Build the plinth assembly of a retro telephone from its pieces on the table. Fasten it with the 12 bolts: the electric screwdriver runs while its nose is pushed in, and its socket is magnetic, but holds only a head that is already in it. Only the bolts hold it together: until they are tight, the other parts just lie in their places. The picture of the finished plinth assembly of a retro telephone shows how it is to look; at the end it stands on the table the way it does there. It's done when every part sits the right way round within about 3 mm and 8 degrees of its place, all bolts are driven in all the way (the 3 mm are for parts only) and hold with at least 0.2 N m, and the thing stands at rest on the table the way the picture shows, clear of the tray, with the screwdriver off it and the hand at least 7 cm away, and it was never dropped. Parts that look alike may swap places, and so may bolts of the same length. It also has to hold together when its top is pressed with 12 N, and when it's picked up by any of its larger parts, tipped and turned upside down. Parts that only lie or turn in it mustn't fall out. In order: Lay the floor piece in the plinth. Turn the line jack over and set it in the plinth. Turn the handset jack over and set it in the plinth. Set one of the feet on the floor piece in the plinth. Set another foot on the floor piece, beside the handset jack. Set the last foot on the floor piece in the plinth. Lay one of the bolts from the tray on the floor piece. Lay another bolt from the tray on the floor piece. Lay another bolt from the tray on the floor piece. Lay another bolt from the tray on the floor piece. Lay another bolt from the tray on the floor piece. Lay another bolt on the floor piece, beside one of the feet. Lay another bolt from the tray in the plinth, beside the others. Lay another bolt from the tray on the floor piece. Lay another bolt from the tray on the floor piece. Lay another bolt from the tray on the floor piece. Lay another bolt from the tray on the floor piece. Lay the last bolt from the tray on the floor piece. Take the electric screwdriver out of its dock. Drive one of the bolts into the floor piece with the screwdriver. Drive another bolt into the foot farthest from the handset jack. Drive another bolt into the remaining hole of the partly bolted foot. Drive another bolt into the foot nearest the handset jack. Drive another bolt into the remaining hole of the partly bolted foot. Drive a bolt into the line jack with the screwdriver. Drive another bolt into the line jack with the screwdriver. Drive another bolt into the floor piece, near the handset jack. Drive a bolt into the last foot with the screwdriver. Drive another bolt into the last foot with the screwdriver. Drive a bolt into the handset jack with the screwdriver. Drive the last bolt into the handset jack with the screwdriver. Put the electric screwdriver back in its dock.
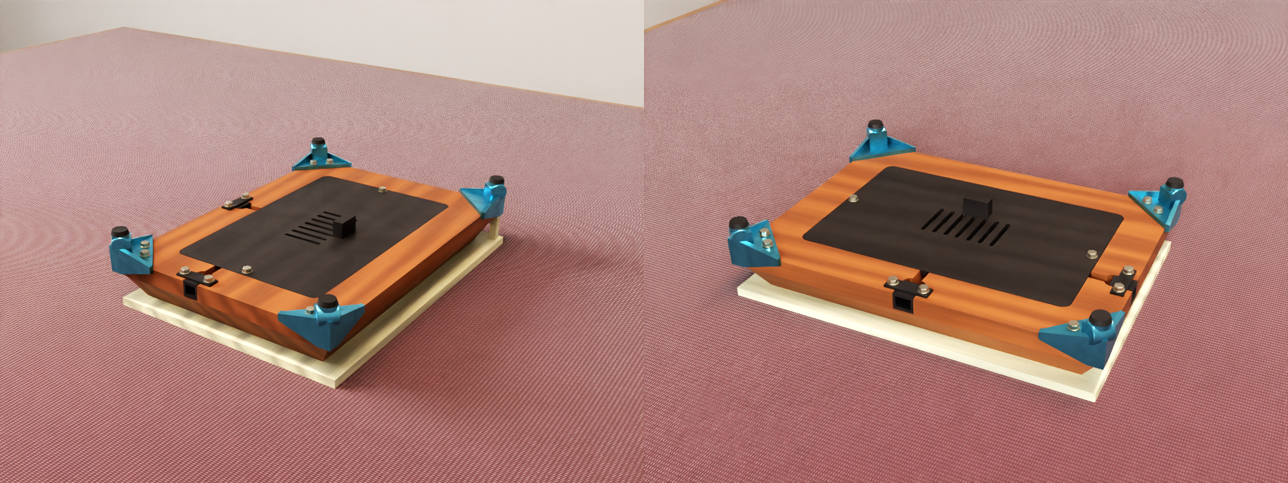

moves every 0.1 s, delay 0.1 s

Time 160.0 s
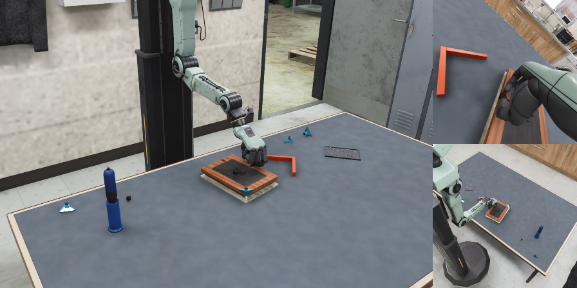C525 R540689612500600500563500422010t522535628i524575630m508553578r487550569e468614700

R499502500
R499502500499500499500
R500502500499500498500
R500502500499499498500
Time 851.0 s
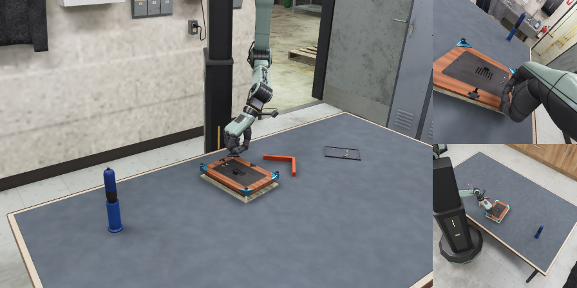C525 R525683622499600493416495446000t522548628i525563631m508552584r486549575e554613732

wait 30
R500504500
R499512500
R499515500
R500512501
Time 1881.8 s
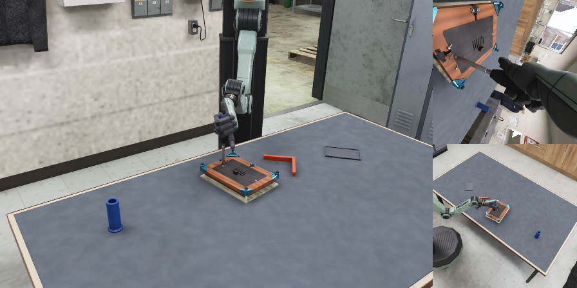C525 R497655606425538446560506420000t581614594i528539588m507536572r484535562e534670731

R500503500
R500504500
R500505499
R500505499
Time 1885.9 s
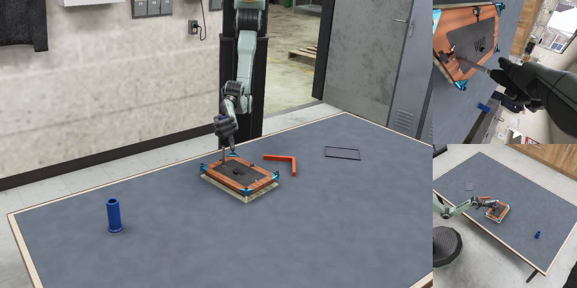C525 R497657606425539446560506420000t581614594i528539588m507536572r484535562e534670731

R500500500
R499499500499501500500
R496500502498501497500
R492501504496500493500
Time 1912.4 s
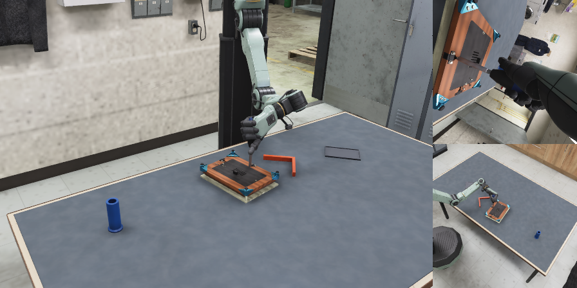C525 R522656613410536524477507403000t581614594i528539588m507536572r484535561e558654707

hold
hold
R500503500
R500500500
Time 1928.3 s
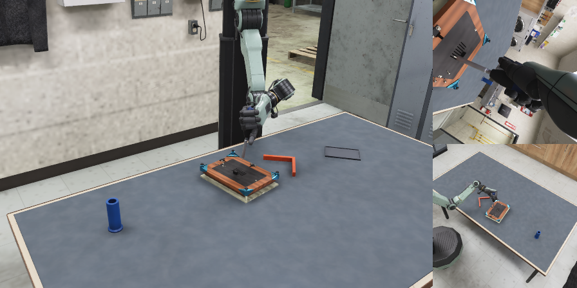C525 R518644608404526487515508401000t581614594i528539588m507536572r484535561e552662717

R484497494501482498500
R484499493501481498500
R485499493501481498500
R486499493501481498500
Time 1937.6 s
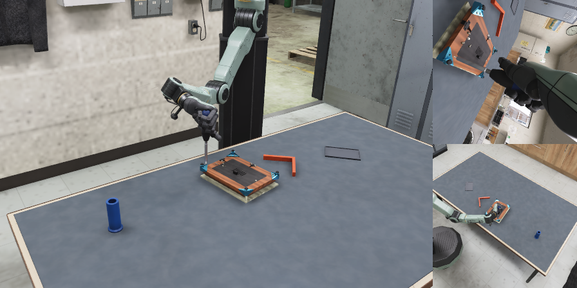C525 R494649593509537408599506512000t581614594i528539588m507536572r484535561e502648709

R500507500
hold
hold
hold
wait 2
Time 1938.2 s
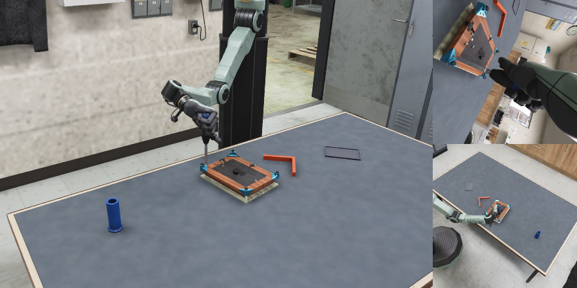C525 R494652593509537408599506512000t581614594i528539588m507536572r484535561e503648709

R500500500
R500501500
R500502500
hold
R501501500
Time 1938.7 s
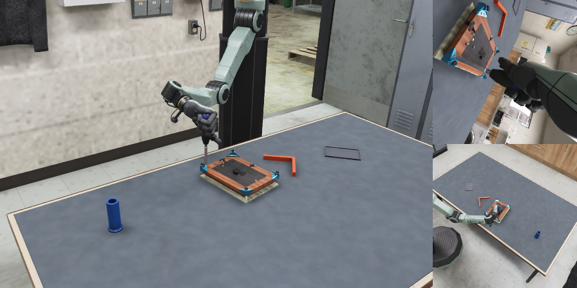C525 R494653592509537408599506512000t581614594i528539588m507536572r484535561e503648709

R501502500
hold
hold
hold
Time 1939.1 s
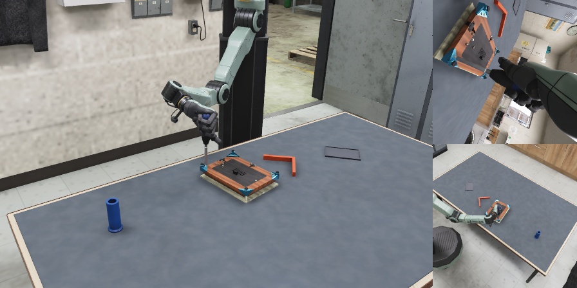C525 R494653592509538408599506512000t581614594i528539588m507536572r484535561e503648709

hold
hold
hold
hold
hold
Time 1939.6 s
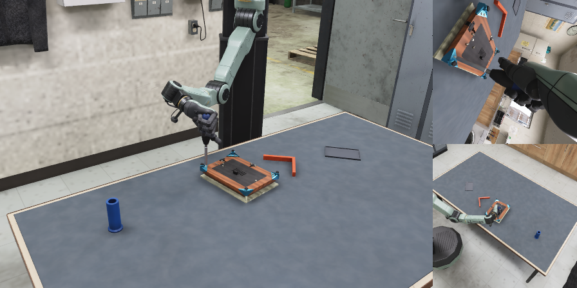C525 R494653592509538408599506512000t581614594i528539588m507536572r484535561e503648709

R500501501
hold
R501501500
hold
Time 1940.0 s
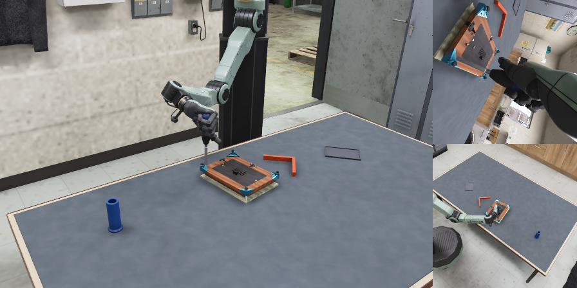C525 R494653592509538408599506512000t581614594i528539588m507536572r484535561e503648709

R501500501
R501501501
R501500500
hold
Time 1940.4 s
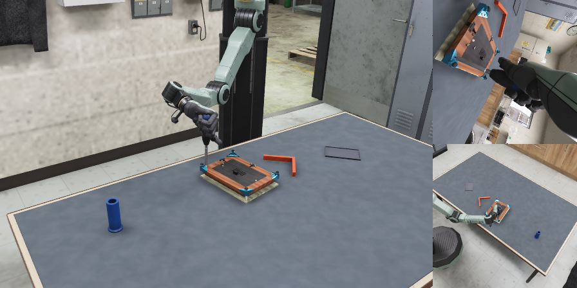C525 R494654592509538408599506512000t581614594i528539588m507536572r484535561e503649709

R500498500
hold
hold
hold
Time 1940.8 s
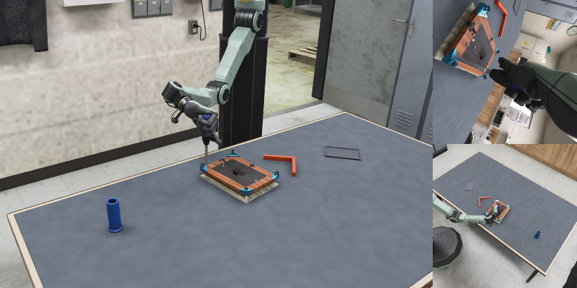C525 R494653592509538408599506512000t581614594i528539588m507536572r484535561e503649709

hold
hold
R500500500
hold
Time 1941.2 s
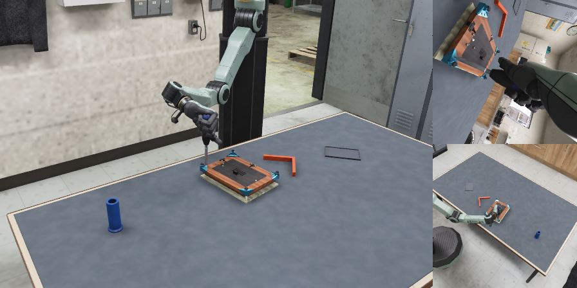C525 R494653592509538408599506512000t581614594i528539588m507536572r484535561e503649709

R500500501
hold
hold
hold
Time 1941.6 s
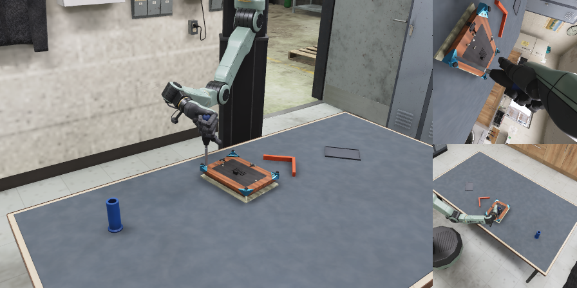C525 R494654592509538408599506512000t581614594i528539588m507536572r484535561e503649709

hold
R501498500
hold
R500499500
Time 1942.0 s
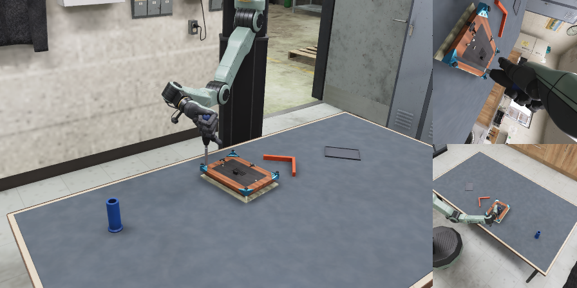C525 R494653592509538408599506512000t581614594i528539588m507536572r484535561e503649709

R500501500
R500502500
R501502500
R501502500
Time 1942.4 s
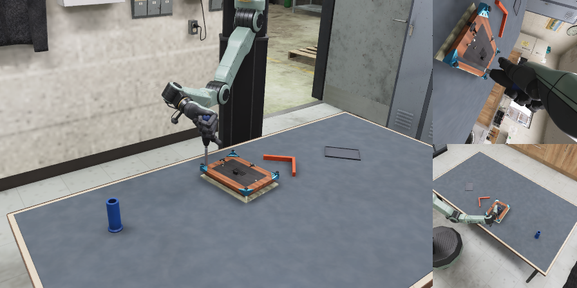C525 R494654592509538408599506512000t581614594i528539588m507536572r484535561e503649709

R500503500
R500504500
R500505500
R500505500
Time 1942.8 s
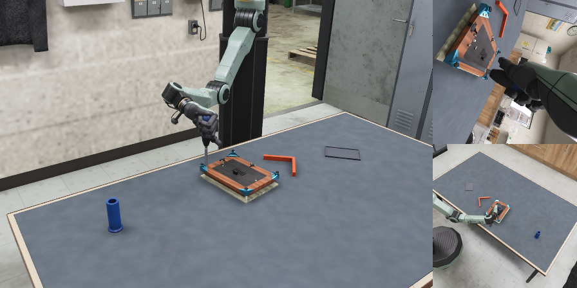C525 R494655592509538408599506512000t581614594i528539588m507536572r484535561e503648709

R500505500
hold
hold
R500504500
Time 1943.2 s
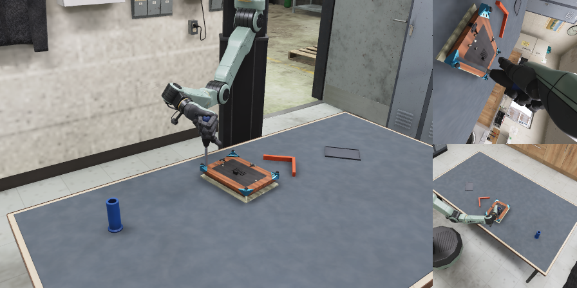C525 R494655592509538408599506512000t581614594i528539588m507536572r484535561e503648709

hold
hold
R500504500
hold
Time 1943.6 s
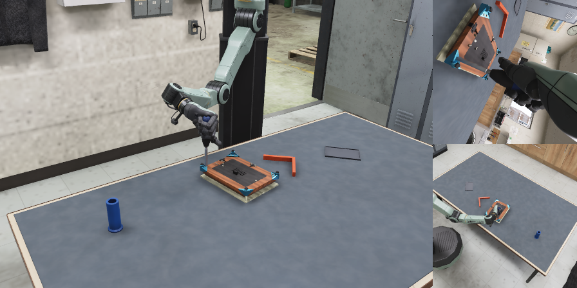C525 R494655592509538408599506512000t581614594i528539588m507536572r484535561e503648709

R500504500
R501504500
R501505500
hold
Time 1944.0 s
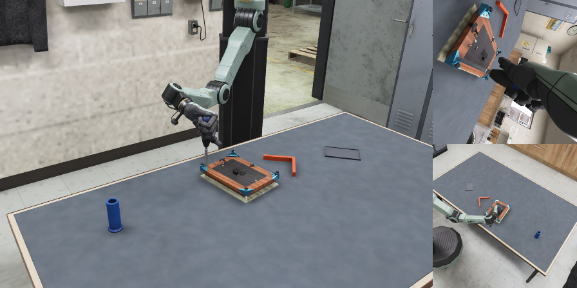C525 R494655592509538408599506512000t581614594i528539588m507536572r484535561e503648709

hold
hold
R500505500
hold
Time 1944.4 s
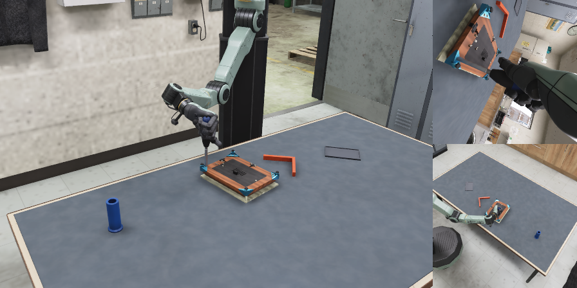C525 R494656592509538408599506512000t581614594i528539588m507536572r484535561e503648709

hold
hold
hold
hold
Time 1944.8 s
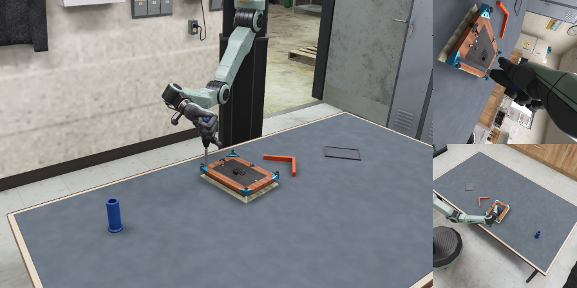C525 R494656592509539408599506512000t581614594i528539588m507536572r484535561e503648709

hold
hold
R500505500
hold
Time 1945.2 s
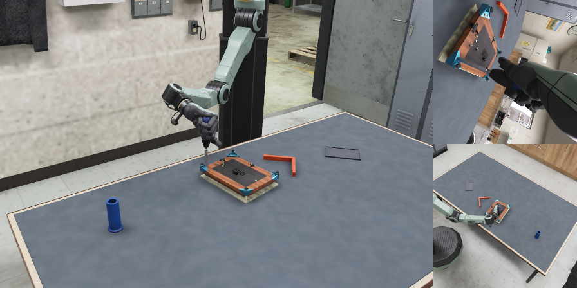C525 R494656592509538408599506512000t581614594i528539588m507536572r484535561e503648709

hold
hold
hold
hold
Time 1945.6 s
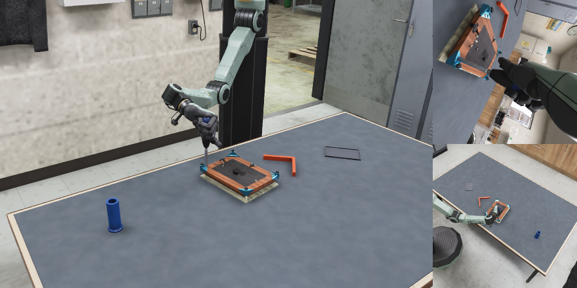C525 R494656592509538408599506512000t581614594i528540589m507536572r484535561e503648709

R500504500
hold
hold
hold
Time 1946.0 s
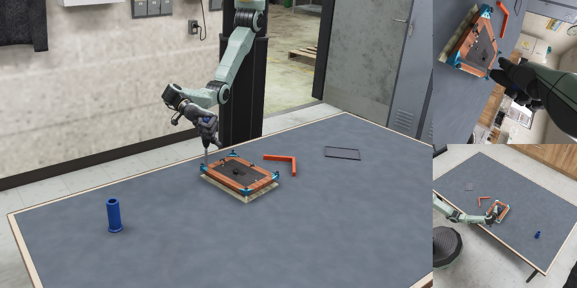C525 R494656592509539408599506512000t581614594i528539588m507536572r484535561e503648709

hold
hold
hold
hold
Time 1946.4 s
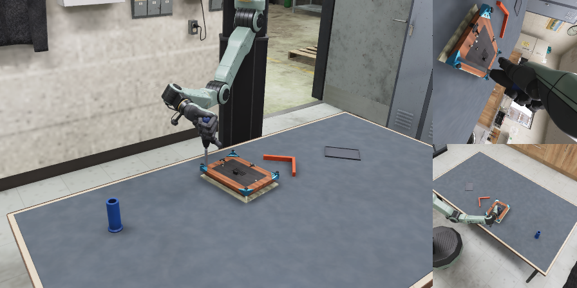C525 R494656592509538408599506512000t581614594i528539588m507536572r484535561e503648709

hold
hold
hold
hold
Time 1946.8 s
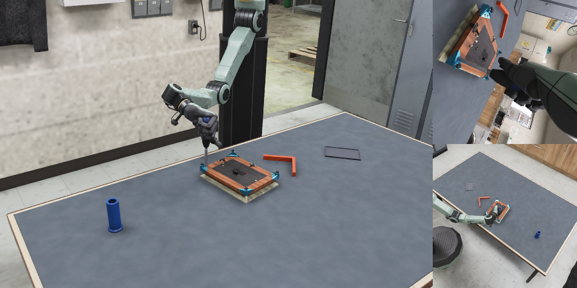C525 R494656592509539408599506512000t581614594i528539588m507536572r484535561e503648709

hold
hold
hold
hold
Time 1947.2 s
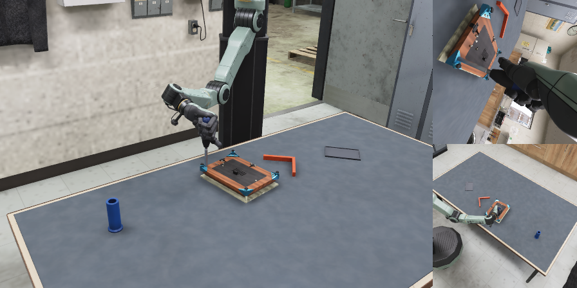C525 R494656592509539408599506512000t581614594i528539588m507536572r484535561e503648709

hold
hold
hold
hold
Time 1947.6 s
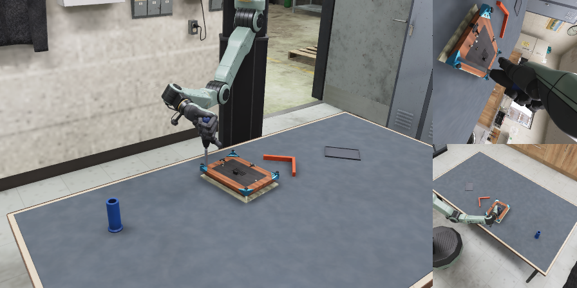C525 R494656592509539408599506512000t581614594i528539588m507536572r484535561e503648709

hold
hold
hold
hold
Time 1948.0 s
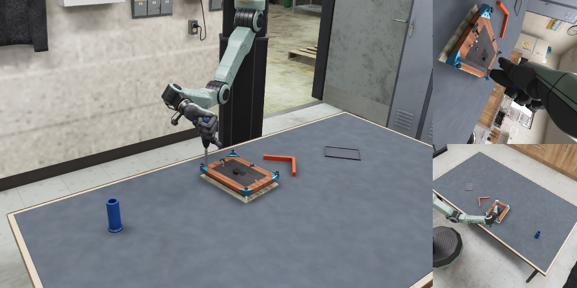C525 R494656592509539408599506512000t581614594i528539588m507536572r484535561e503648709

hold
hold
hold
hold
